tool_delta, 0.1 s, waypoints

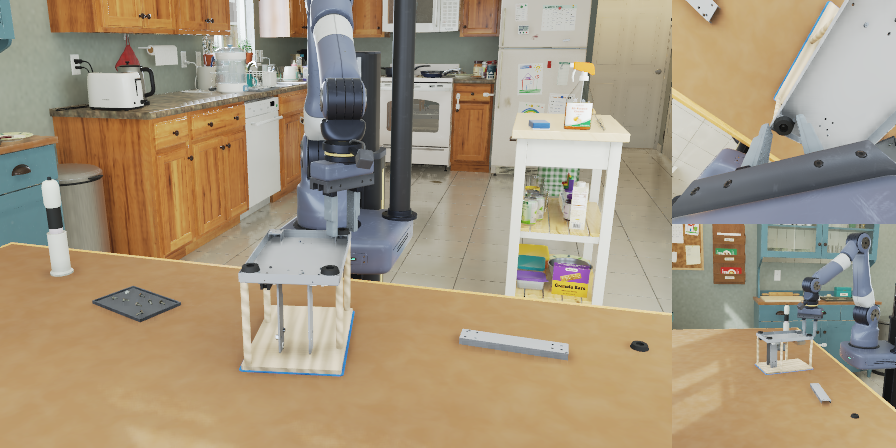R 10 312 1059, -1 100 0, -75 0 -66, 37. Base. Camera 484, 0 28 96, 100 0 0

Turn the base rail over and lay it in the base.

R500499494500501499501
